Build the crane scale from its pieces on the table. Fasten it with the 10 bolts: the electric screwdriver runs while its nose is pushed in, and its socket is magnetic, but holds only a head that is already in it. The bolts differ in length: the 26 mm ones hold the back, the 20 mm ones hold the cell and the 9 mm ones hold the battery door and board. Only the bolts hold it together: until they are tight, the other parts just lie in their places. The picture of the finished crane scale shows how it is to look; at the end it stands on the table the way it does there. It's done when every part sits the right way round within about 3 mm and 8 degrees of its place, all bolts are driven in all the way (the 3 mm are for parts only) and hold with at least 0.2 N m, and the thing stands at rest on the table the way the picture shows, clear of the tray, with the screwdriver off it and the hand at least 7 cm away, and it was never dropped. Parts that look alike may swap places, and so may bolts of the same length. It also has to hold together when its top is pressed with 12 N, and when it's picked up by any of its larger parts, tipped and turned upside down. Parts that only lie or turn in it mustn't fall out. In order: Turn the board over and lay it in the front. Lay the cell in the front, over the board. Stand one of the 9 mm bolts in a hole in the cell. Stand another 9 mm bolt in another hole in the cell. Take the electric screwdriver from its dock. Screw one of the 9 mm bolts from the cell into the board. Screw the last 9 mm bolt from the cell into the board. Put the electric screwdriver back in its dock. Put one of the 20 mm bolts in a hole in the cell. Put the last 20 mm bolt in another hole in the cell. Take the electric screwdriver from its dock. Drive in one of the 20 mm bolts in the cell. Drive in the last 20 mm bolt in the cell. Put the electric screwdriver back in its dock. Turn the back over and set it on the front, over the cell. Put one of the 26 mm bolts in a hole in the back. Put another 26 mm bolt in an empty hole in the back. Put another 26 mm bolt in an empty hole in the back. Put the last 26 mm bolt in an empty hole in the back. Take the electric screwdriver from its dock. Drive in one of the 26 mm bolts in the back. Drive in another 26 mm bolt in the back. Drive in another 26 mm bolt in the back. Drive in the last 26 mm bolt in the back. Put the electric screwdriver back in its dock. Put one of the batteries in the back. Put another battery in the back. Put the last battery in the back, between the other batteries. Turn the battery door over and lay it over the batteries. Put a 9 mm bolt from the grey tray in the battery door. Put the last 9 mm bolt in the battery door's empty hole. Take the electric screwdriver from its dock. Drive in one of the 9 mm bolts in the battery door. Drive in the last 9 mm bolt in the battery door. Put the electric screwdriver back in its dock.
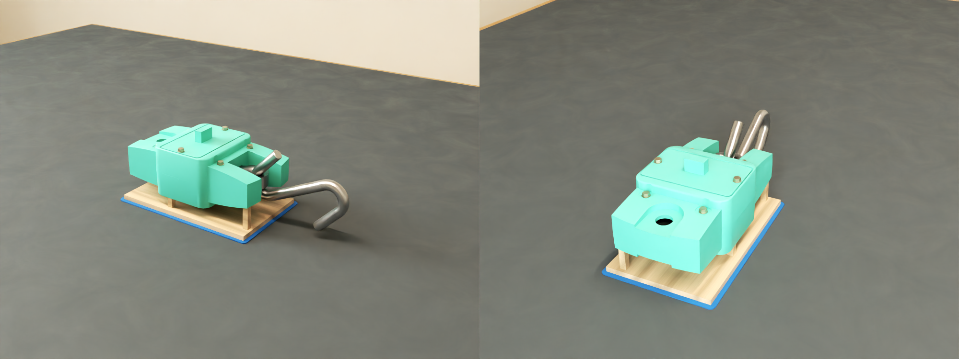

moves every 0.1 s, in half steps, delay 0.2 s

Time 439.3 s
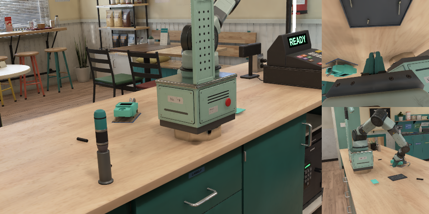C515 R524617741482584449589492455006e576507736

R427484471531504479500
R427486473531506479500
R429486474530506481500
R430484470530506481500
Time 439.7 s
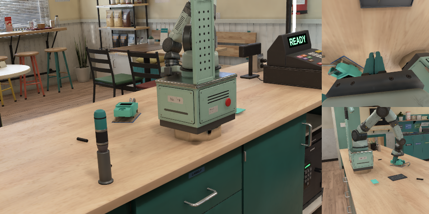C515 R508614735495595470586489449006e552490734

R430482470530506481500
R425482471531504479500
R425484471531504479500
R429488472532506482500e386494422
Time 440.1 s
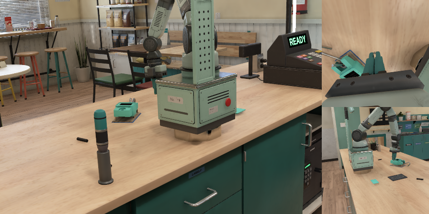C515 R493611729508599492582489443006e520478722

R428492470532506482500
R427494467532506482500
R431498468531504484500
R436504470531504486500
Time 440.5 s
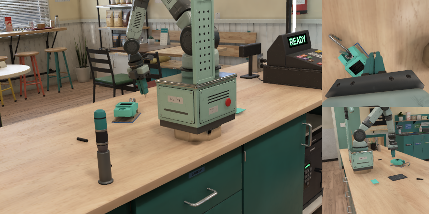C515 R478608723522596515578492438006e495476706

R442510473528504487500
R453520477523504489500
R470528483513502492500
R486534491506500496500
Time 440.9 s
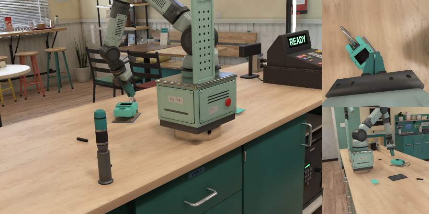C515 R464609716534587535575498434006e477483692

R494532498503500499500
R498522499
R500512500
R500504500
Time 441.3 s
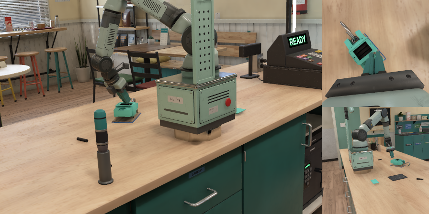C515 R460614714537583540574499433006e468491688

hold
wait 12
R498502499
hold
R498504499
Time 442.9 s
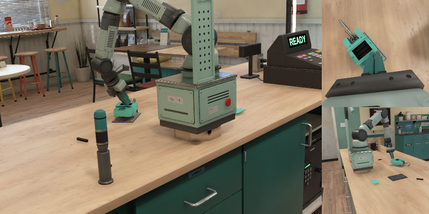C515 R459617714537583541574499433006e468492689

R498506499
R500506500
R500504500
R500504500
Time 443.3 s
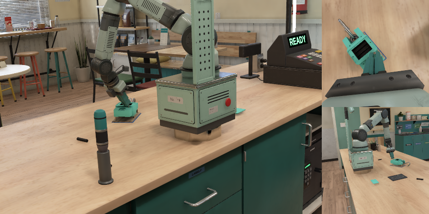C515 R459617714537583541574499433006e467493689

hold
R500502500
hold
R501502498
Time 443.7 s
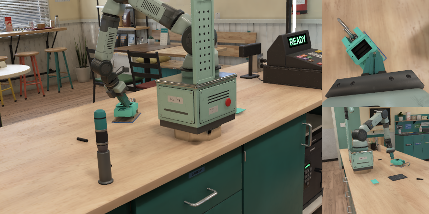C515 R459618714537583541574499433006e467493689

hold
R500502500
R501502503
R501502503
R499502502
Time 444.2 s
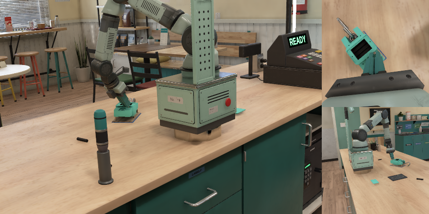C515 R459619714537583541574499433006e466494688

hold
R500502500
R501502498
R499502497
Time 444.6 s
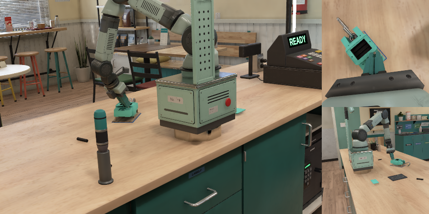C515 R459619714537583541574499433006e466494689

R500502500
hold
R500500500
hold
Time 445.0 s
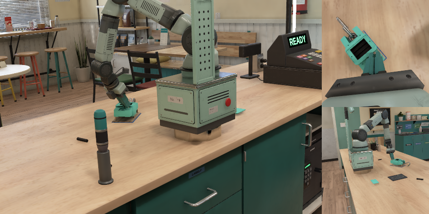C515 R459620714537583541574499433006e466494688

hold
Re492498474
hold
hold
hold
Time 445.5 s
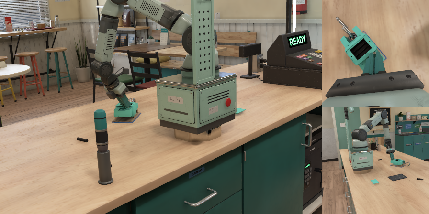C515 R459620714537583541574499433006e465494686

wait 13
R500502500
hold
R497502501
hold
hold
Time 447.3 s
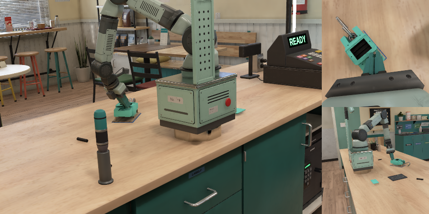C515 R459620714537583541574499433006e465494685

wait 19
R498500499500500500514
R498500499500500500505
hold
hold
hold
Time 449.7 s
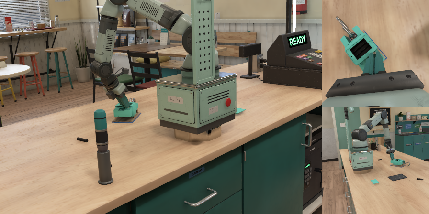C515 R459620714538583541574499433008e465495685

hold
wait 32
R502498501
R502490501
R504476501
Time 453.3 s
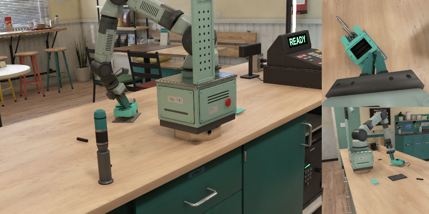C515 R458620714537583541574499433011e465495685

R508460503500502500500
R523454513498508499516
R553462530499516497500
R577474541498524495500
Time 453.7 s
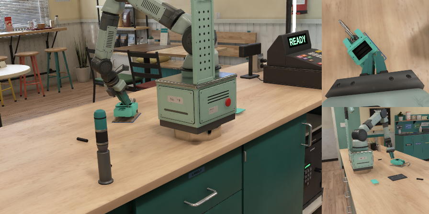C515 R459617714537583541574499433011e467490685

R590486545498528495500
R592496546498530493500
R594500545499530491500
R593504542501528492500
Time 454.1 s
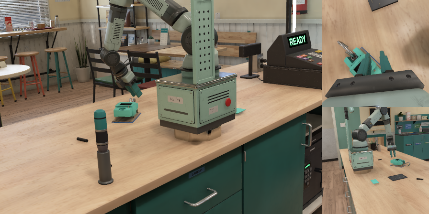C515 R474609722545583533563496422027e475484692

R592508544501528492500
R592510544502528490500
R591510542502526490500
R592512540504526489500
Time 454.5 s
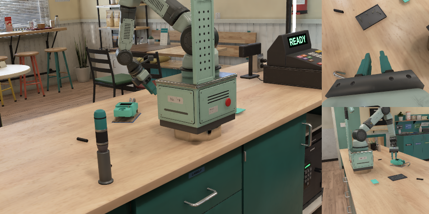C515 R491610730555580523546494412027e480485702

R594514540505526487500
R590516539505526487500
R594516540505526487500
R590518539505524487500
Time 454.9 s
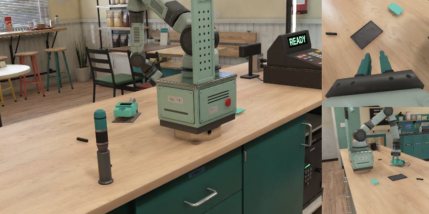C515 R511612739565575512527492404027e484491712

R592520540505524485500
R587524536507522486500
R581528529507518486500
R566532522507514488500
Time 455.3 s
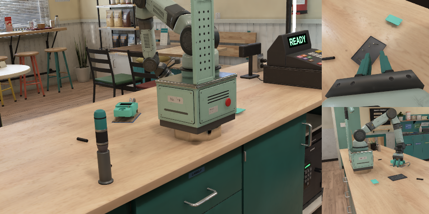C515 R531616748573568501507494400027e488500724

R555538518505512491500
R539540514505510493500
R521538508
R508532503501502498500
